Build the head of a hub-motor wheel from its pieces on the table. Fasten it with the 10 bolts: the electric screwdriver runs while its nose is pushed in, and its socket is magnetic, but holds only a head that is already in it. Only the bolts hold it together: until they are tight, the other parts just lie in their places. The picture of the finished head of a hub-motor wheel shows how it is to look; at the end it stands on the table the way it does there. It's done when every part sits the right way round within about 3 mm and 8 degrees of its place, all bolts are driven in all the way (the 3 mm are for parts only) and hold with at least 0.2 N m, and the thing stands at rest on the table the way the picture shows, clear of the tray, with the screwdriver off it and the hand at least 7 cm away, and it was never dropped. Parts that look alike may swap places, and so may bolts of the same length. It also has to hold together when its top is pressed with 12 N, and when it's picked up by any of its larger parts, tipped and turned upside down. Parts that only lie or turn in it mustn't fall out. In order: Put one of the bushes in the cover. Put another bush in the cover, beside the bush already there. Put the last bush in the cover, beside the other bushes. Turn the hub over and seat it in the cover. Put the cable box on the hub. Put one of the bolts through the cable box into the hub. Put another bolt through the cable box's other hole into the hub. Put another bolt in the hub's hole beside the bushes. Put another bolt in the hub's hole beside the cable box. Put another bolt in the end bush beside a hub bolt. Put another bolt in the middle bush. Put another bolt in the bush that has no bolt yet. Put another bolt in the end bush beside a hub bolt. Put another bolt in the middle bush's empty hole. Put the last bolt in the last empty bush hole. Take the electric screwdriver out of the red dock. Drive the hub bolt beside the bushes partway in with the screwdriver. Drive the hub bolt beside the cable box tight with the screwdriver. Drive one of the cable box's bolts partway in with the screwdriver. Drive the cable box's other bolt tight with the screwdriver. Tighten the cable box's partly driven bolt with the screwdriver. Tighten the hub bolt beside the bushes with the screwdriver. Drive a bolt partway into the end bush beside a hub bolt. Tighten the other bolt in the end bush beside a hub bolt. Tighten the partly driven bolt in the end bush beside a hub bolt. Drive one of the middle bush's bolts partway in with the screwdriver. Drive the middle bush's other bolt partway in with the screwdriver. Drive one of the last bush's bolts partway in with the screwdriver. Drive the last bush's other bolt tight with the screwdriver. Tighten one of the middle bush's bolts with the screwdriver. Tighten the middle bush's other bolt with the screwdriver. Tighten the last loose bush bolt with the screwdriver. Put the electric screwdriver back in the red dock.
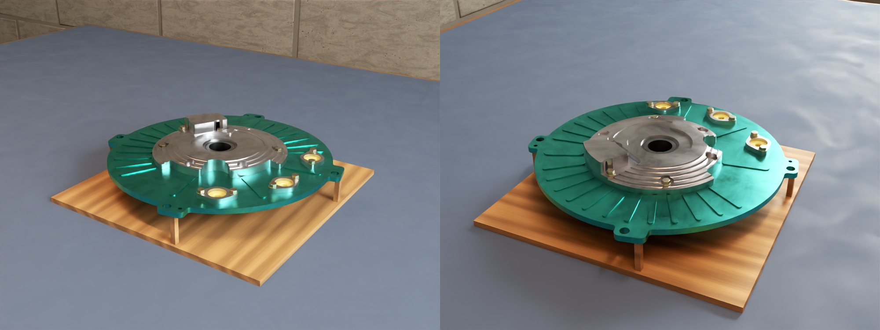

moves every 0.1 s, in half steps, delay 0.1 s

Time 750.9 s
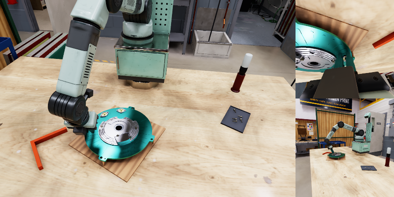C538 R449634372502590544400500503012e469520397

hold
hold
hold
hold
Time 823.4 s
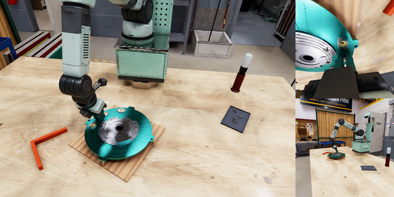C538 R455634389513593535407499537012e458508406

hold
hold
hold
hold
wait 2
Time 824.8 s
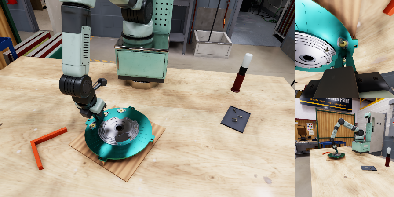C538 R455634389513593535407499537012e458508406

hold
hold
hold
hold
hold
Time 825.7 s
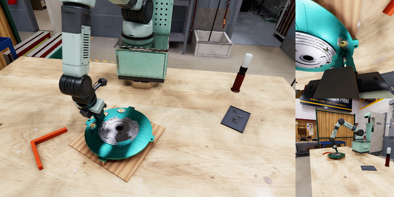C538 R455634389513593535407499537012e458508406

hold
hold
R498502500
R498492500
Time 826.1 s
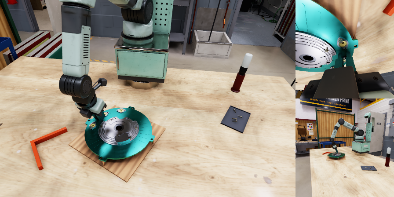C538 R455634389513593535407499537012e458508406

R500478500500498500528
R516458499498484500500
R538444496494468502500
R554438495492456502500
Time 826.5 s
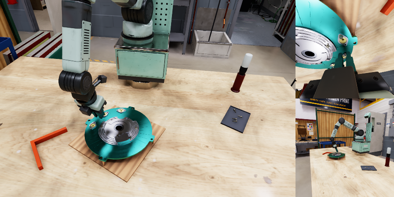C538 R456629389511593535405499532012e460504408

R560438496492452500500
R562436496492448500500
R562438496492448500500
R566440494492448498500
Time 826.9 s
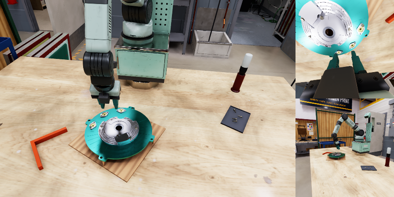C538 R469615388498595530400499497040e472490414

R568442492492448496500
R568444492492446496500
R568446494492446496500
R564456498494448494500
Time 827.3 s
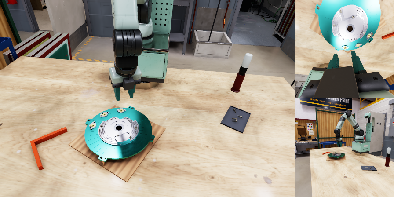C538 R483602386489597521410499457040e482480423

R568464500494448494500
R568476504494448492500
R571486508494446492500
R567496510496448492500
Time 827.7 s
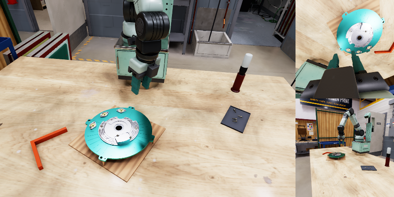C538 R498595386487599511433499425040e487475430

R569502512496446492500
R569504512497448490500
R569502510497448490500
R569502512499448490500
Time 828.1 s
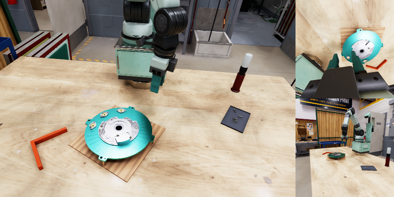C538 R512594388490599503468499405040e490474431

R569500516499446490500
R569500516499446490500
R567500516501448490500
R569500516501448490500
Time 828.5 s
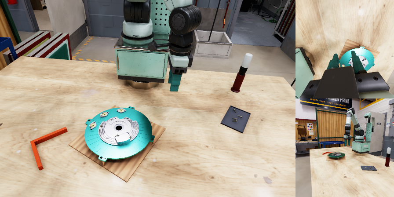C538 R527595391497600499508500400040e491474430

R571498514504448492500
R571498516506448492500
R571500518505448490500
R569500520506448492500
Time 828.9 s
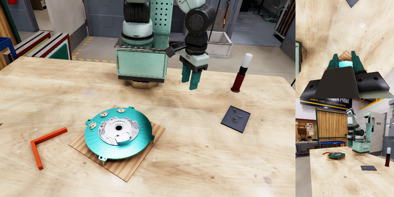C538 R543594394503600502546501411040e493478425

R567500520506448494500
R567502520506446494500
R565502518508448494500
R565506516510448493500
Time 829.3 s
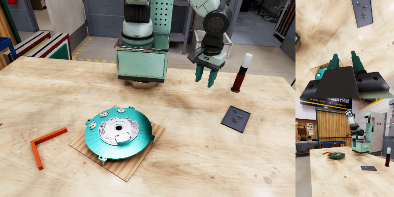C538 R557594398507599509577501437040e495484418

R567512514510448495500
R567522514508448496500
R567532516508446498500
R565546516508446498500
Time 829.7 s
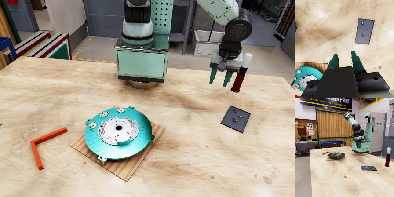C538 R572597401505598518596501472040e503496408

R563558512510448499500
R561564510510450501500
R563566510508450502500
R563564510508448502500
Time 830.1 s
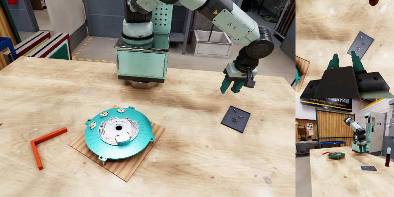C538 R586609404496596526599501512040e517514401

R563564510508448502500
R556560507506452502500
R550554505504456502500
R544548505504462504500
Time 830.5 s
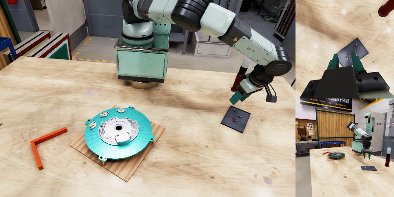C538 R600623406483594529587500549040e536534403

R540546506504466504500
R530542504502476502500
R522538503500484502500
R512530501500490502500
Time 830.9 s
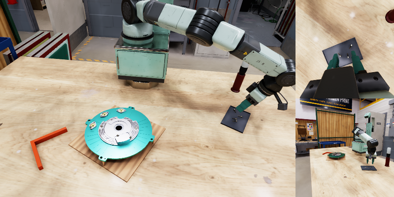C538 R608633407474593527572500569040e550548411

R506520502500496500500
R502510500
hold
hold
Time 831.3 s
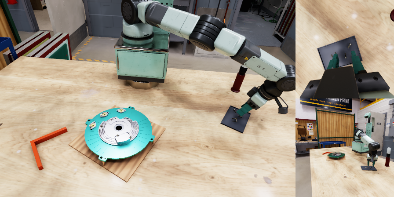C538 R610637407472593526569500572040e554553414

hold
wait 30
R500500500500500500473
R500504500
R500508500
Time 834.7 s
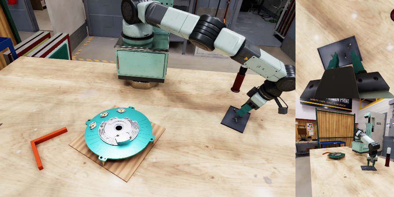C538 R610637407472593526569501572036e553553414

R500510500
R500510500
R500512500
R500512498
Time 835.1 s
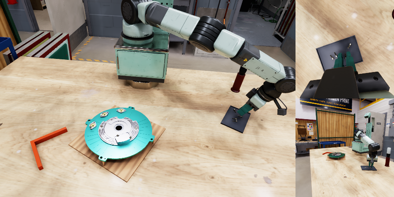C538 R610639407472593526569501572013e554554415

R498510498
R498510500
R500510502
R500508500
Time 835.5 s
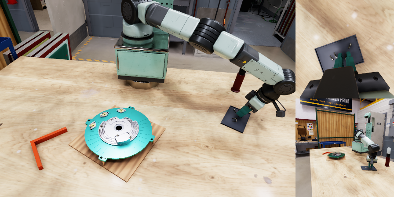C538 R610642407472593526569500572013e554556415

R500506500
R500506500
R500506500
R500504500
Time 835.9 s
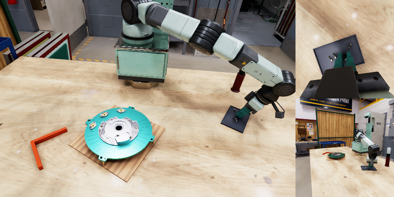C538 R610643407472593526569500572013e554557415

R500504500
R500506500
R500506500
R500500500
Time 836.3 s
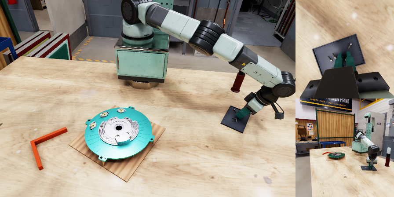C538 R610644407472593526569500572013e554558416

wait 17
R500500500500500500487
hold
hold
hold
hold
